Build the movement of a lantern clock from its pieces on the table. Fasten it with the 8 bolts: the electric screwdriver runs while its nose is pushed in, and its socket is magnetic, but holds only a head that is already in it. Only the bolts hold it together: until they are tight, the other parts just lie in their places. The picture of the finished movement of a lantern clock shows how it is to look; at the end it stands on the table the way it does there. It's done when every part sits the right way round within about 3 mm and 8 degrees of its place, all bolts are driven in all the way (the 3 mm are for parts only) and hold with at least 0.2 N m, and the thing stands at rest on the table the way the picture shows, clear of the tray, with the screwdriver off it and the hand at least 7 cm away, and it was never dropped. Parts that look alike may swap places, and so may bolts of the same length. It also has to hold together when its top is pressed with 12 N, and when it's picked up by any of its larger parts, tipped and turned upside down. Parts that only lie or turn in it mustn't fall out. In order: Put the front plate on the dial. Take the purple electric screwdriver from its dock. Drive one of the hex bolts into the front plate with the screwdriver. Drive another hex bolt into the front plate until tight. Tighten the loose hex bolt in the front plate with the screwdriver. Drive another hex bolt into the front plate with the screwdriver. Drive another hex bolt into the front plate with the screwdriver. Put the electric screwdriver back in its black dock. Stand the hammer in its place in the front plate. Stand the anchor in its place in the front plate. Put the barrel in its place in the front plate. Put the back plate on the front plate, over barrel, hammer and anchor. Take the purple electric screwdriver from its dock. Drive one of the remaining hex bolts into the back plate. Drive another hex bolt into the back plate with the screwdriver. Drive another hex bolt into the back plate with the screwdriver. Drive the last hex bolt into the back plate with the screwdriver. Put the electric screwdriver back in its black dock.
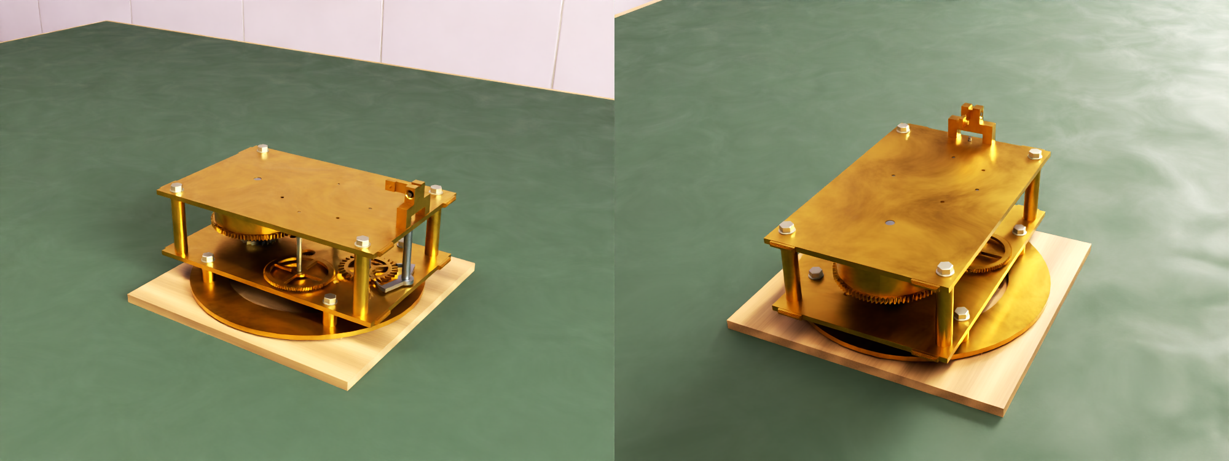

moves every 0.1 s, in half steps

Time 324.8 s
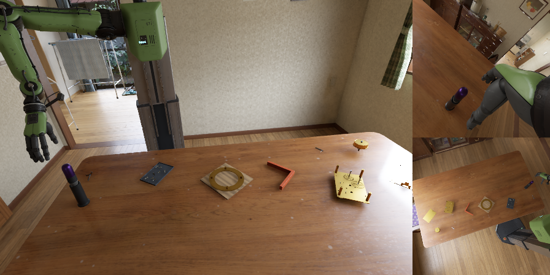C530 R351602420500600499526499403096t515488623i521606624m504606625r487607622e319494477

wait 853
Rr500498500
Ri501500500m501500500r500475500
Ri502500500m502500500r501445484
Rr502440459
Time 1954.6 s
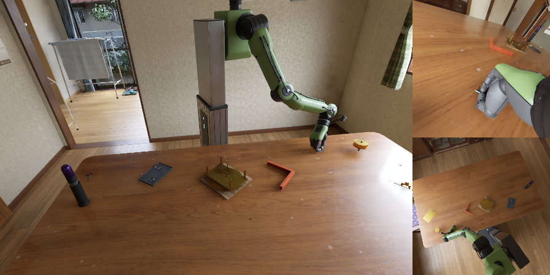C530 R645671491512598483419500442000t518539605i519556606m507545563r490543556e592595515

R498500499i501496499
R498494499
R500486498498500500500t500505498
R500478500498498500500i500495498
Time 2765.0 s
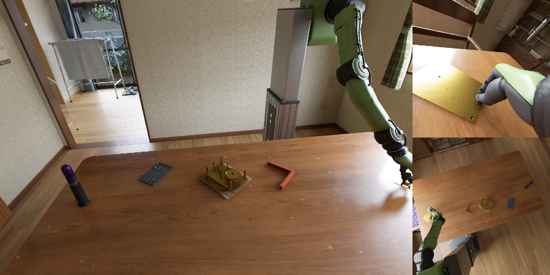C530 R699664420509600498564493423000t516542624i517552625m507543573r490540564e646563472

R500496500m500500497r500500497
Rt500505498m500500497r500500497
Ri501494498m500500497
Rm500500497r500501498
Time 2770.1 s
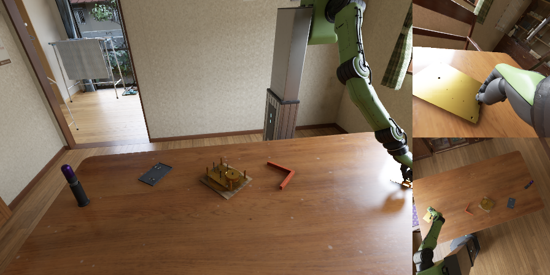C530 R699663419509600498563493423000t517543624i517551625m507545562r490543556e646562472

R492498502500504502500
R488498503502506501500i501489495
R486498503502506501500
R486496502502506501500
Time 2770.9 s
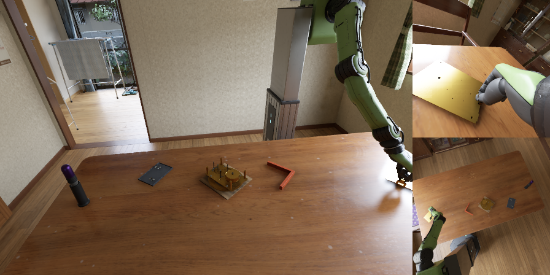C530 R695663421507600500556496417000t517543624i517550625m507545562r490543556e643560471

R486498503500506502500
R486498503500506502500
R488498503502506501500t499510497
R489496505502506501500
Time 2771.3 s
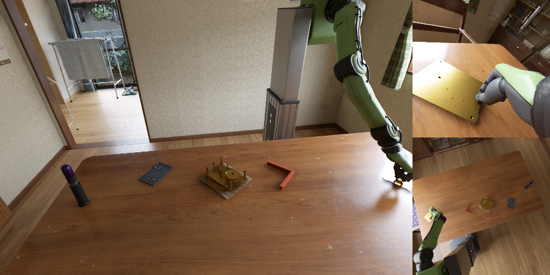C530 R692663421506600501553498415000t517543624i517550625m507545562r490543556e642559471

R489496505500506502500
R486498503500506502500t499510496
R489498505502506500500
R486498503502506500500
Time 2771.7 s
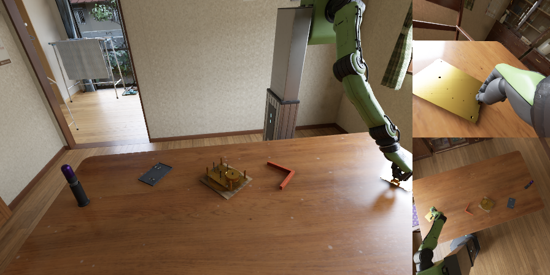C530 R690663422505600502549499413000t516543624i517550625m507545562r490543556e640558470

R486498503500506502500
R486498503500506502500
R489498505500506502500
R489498505
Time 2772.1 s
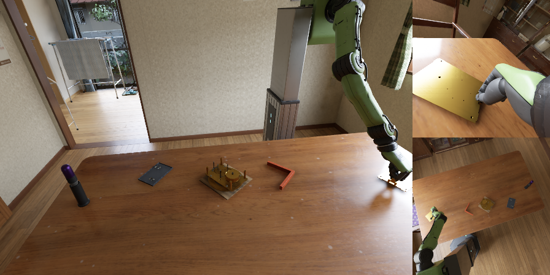C530 R688663423504600502545500411000t516543624i517550625m507545562r490543556e639557470

R489498505500504502500
R487498505500506500500
R487498505500506500500
R487498505500506500500
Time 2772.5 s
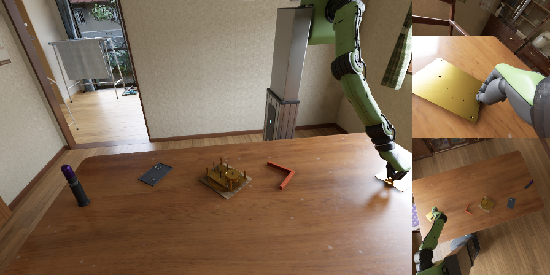C530 R685663424503600502541501409000t516543624i517550625m507545562r490543556e638556470

R487498505500506502500
R487498505500506502500
R489498505500506500500
R489498505500506500500
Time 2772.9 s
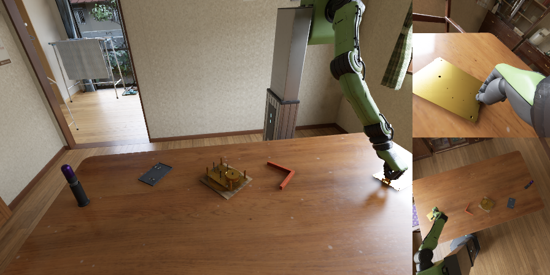C530 R683663424502600503537502407000t516543624i517550625m507545562r490543556e636555470

R486496503500506502500
R486496503500506502500
R489496505
R487496505500506500500
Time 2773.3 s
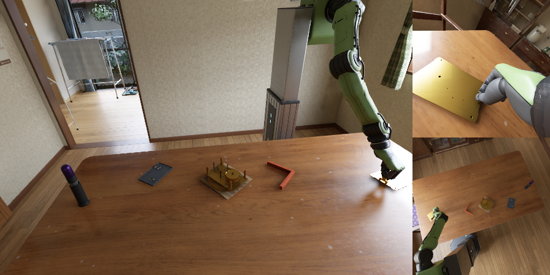C530 R681663425502600503534502406000t516543624i517550625m507545562r490543556e635554470

R487498505500506500500
R489498505500506502500t498510497
R489498505500506502500
R487498505500506502500
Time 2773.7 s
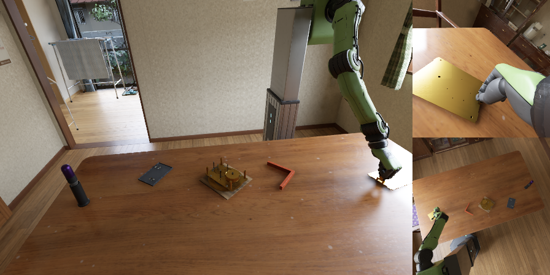C530 R678663426501600503529502404000t516543625i517550625m507545562r490543556e634554470

R487498505500506500500t499510496
R487498505500506500500
R489498505500504502500
R489498507500504502500
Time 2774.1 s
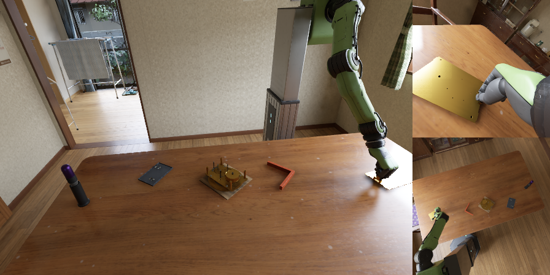C530 R676663427500600503526503403000t516543624i517550625m507545562r490543556e633553470

R489498507500506500500
R489498507500506500500
R487498507500504502500
R487498507500504502500
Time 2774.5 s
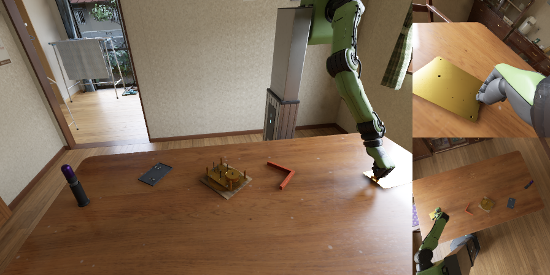C530 R674663428500600503522503402000t516543624i517550625m507545562r490543556e632553470

R487498505500506500500
R489498505500506500500
R487498507500506502500
R487496507500506502500
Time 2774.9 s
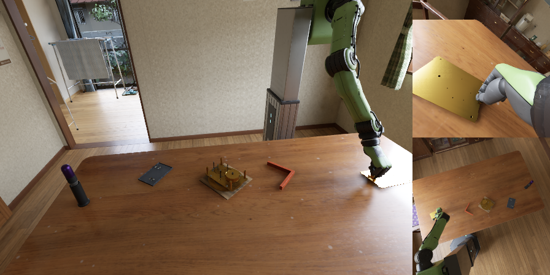C530 R672663430500600503517503402000t516543624i517550625m507545562r490543556e631552470

R487496507
R489498507500504500500
R489498507500506500500
R489496505498506500500
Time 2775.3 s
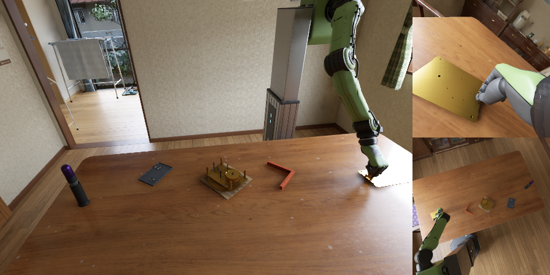C530 R669663431499600503514503401000t516544624i517550625m507545562r490543556e630552471

R487496505499506502500
R489498507
R490498509500504500500
R490498509500506500500
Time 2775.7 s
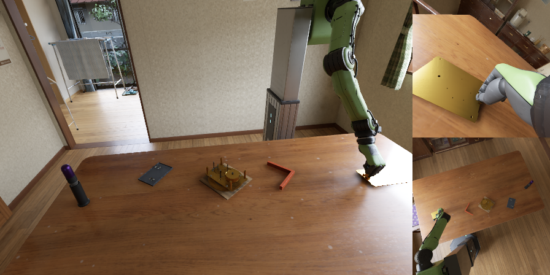C530 R667663432499600503510503401000t516544624i517550625m507545562r490543556e629551471

R487498507500506500500
R487498507500506500500
R489498507
R490498509500504502500
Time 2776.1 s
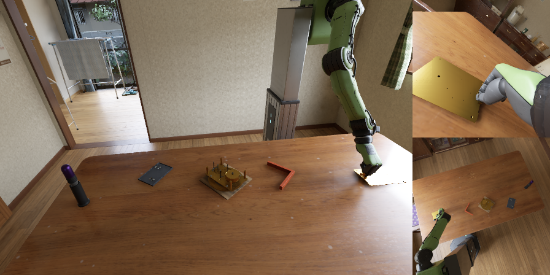C530 R665663433499600503507503400000t516544624i517550625m507545562r490543556e628551471

R490498509500506502500t498509496
R487498507500506500500
R487498505500504500500
R487498507500504502500
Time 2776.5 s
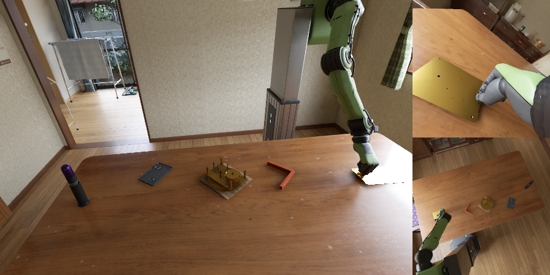C530 R663663434498600503503503400000t516543624i517550625m507545562r490543556e627551472

R489498507499506502500
R489496507
R489496507500504500500
R489498507500504500500
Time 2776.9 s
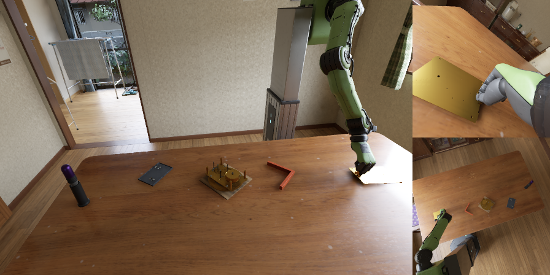C530 R661662436498600503499503400000t516543624i517550625m507545562r490543556e626550472

R490498509500506500500t498509497
R490498509500506500500
R489498507
R489498507500504500500
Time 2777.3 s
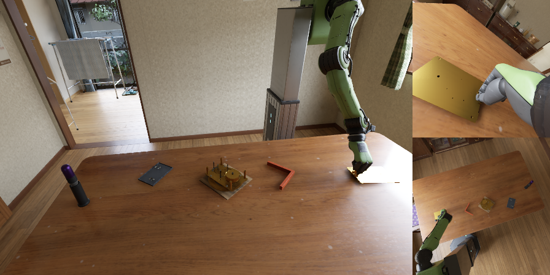C530 R659663437498600503496503400000t516543624i517550625m507545562r490543556e625550472

R490498509500506500500
R490498509
R488498509500504502500
R488498509499504502500
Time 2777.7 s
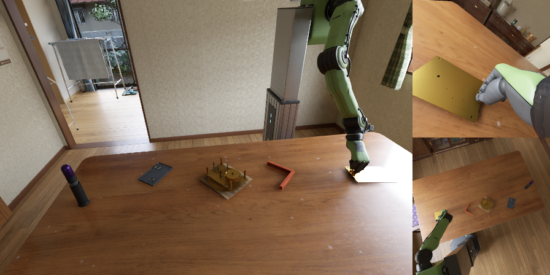C530 R657663439497600503492502400000t516543624i517550625m507545562r490543556e624550473

R490498509498506500500
R492498508500506500500
R492500508500504500500
R490500509500504500500
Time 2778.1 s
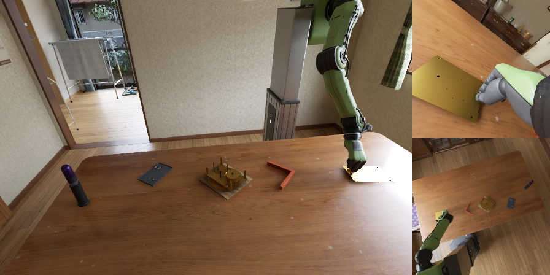C530 R655663440497600502489502401000t516543624i517550625m507545562r490543556e623550474

R490498509500504500500
R490498509500504500500
R490498509500504500500
R490498509500504500500
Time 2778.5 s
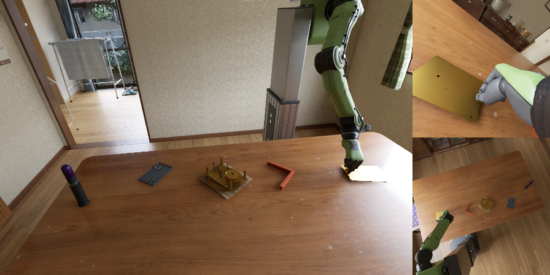C530 R654663442497600503485502401000t516543624i517550625m507545562r490543556e622550474

R488496509499504502500
R488496509499506502500
R490498509
R490498509500504500500
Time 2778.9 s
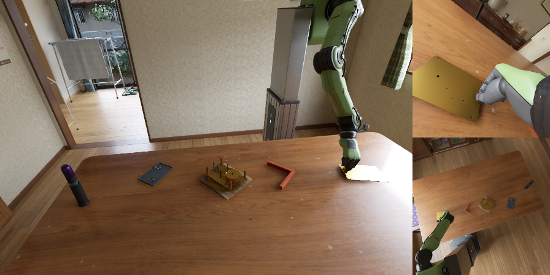C530 R652663443497600502482502402000t516543624i517550625m507545562r490543556e621550475

R490498509500504500500
R490498509500506500500
R492498508
R492498508500504500500
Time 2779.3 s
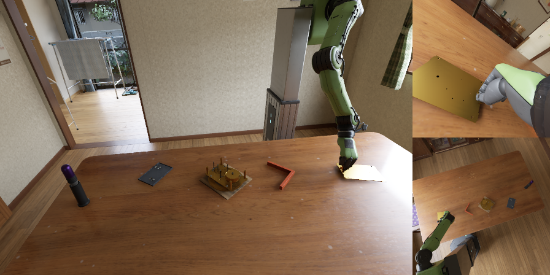C530 R650663445497600502479501402000t516543624i517550625m507545562r490543556e619550476

R492498510500504500500
R490496511500504500500
R490496511500504500500
R490498509498506500500
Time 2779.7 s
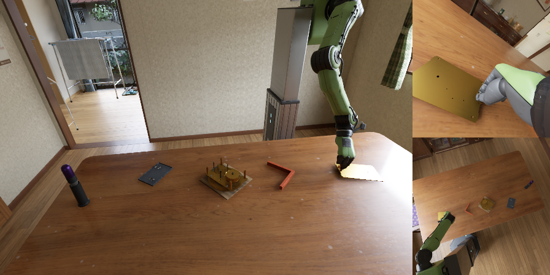C530 R648662447497600502476501403000t516543624i517550625m507545562r490543556e618550476

R490498509
R490498511500504500500
R490498511500504500500
R490498511500504500500
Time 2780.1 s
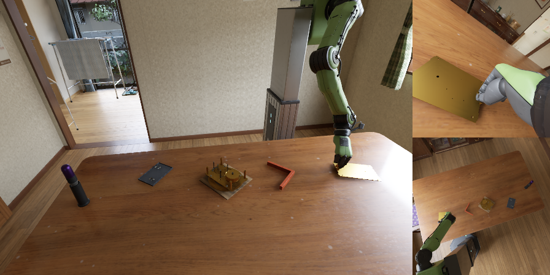C530 R646662448497600502472501404000t516543624i517550625m507545562r490543556e617550477

R490498509500504502500
R490498509500504502500
R492498510500504500500
R490498511500504500500
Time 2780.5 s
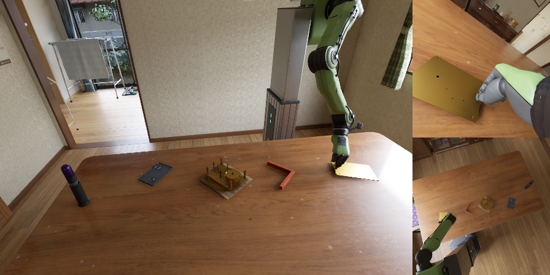C530 R645662450496600502470501405000t516543624i517550625m507545562r490543556e616550478

R490500511500504500500
R492500508500504500500
R495498505
hold
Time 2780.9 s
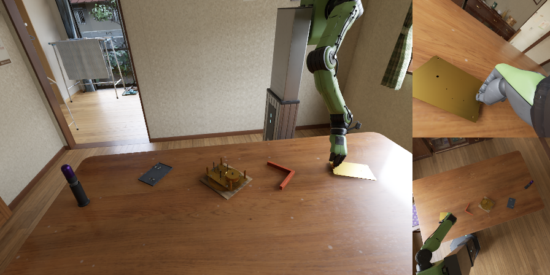C530 R643663451496600502468501405000t516543624i517550625m507545562r490543556e616550479

hold
Rt499510496
hold
hold
Rt499509497
hold
hold
hold
hold
hold
hold
hold
hold
hold
hold
hold
hold
hold
hold
hold
hold
hold
hold
hold
hold
hold
hold
hold
hold
hold
Rt500510496
hold
hold
hold
Ri502491497
hold
hold
Ri501490496
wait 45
Ri502490496
hold
hold
Rt499509497
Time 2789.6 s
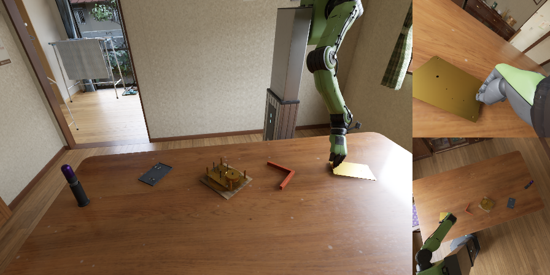C530 R643663451496600502468501405000t516543624i517550625m507545562r490543556e615550479

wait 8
Rt500510496
hold
hold
hold
hold
hold
hold
Rt500509497
hold
hold
hold
hold
R500498502
R499498504
R495498505500502502500
R492498508
R490498509500504502500
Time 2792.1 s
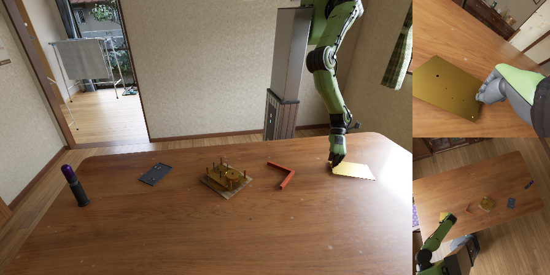C530 R642663452496600503467501406000t517543624i518550625m507545562r490543556e615550479

R490498509
R490498511500504500500
R492498510500504500500
R492498510500504502500
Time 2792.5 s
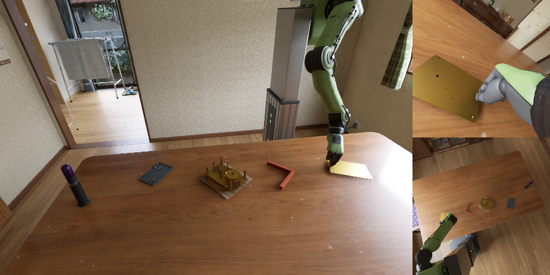C530 R641663454496600503464501407000t517543624i518550625m507545562r490543556e614550480

R490498511
R490498511500504502500
R492496510
R494496510500504500500
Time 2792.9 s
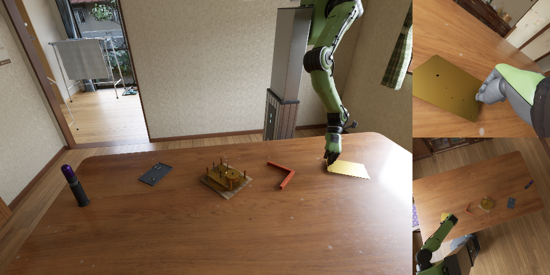C530 R639662456495600503462500407000t517543624i518549625m507545562r490543556e613551481

R492498510
R490500511500504502500
R492498510
R492498510500502500500
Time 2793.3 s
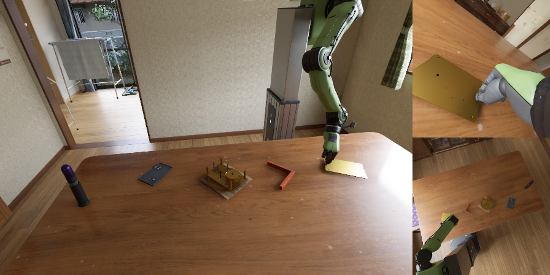C530 R638663458494600503460500408000t517543624i518549625m507545562r490543556e612551482

R492498510500504500500
R492498510
R492498510500502502500
R492498510500502502500
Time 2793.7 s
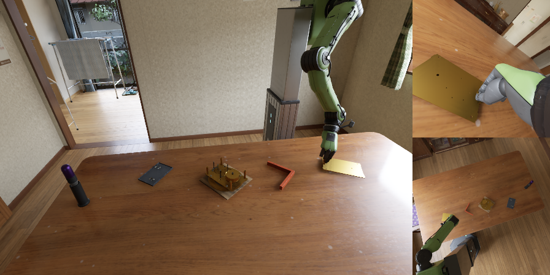C530 R636663460494600503458500409000t517543624i518549625m507545562r490543556e611551483

R493498512500504500500
R493498512500504500500
R493498512500504500500t499510496
R492498510500504502500
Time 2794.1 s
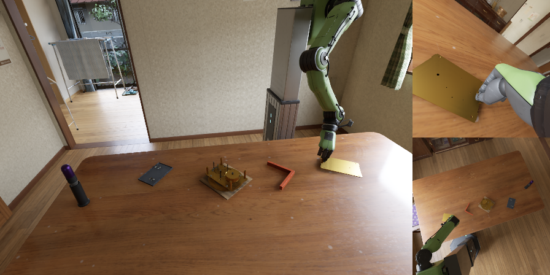C530 R635663462494600504455500411000t517544624i518549625m507545562r490543556e610551484

R492498510
R492498510500502500500
R492498510500504500500
R493498512
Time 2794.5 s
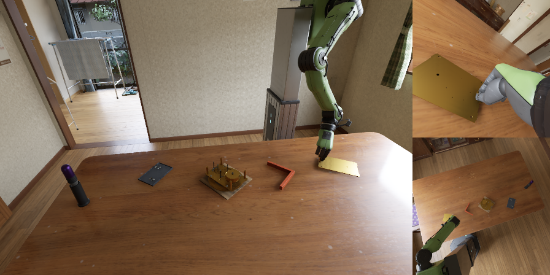C530 R633663464493600504453500412000t517544624i518549625m507545562r490543556e609551485

R493498512500502502500
R492498510500502502500
R492498510500504500500
R493498512500504500500t498509497
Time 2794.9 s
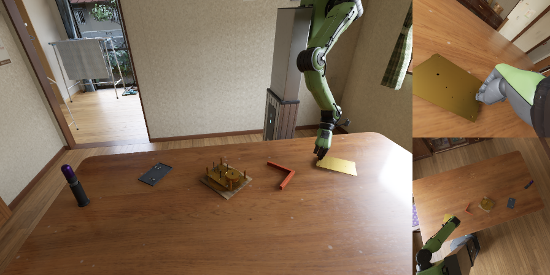C530 R632663466493600504451500413000t517544624i518549625m507545562r490543556e609551486

R493498512
R494498510500502500500
R492498510500504500500
R493498512
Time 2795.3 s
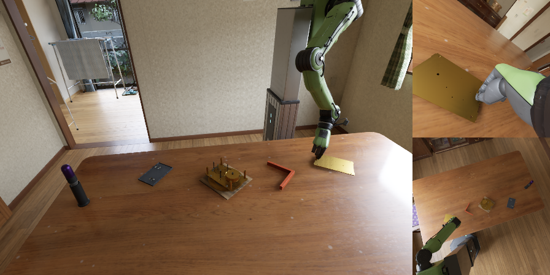C530 R631663468493600505449500414000t517544624i518549625m507545562r490543556e608551487

R493498512500504502500
R493498512
R493498512500504502500
R492498510
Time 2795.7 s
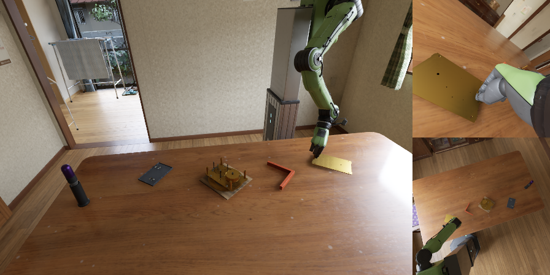C530 R629663470492600505447500415000t517544624i518549625m507545562r490543556e607552489

R494500510500504500500
R495500512
R495498512500504500500
R493496512
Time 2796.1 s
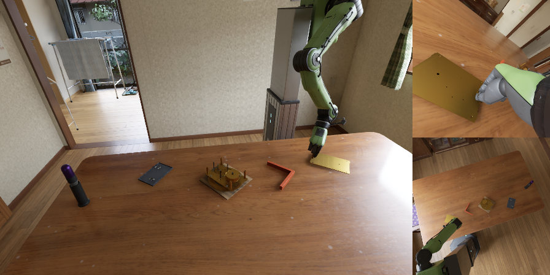C530 R628663472492600505445500417000t517544624i518549625m507545562r490543556e606552490

R493498512500504502500
R493498514
R495498514500504500500
R495498512
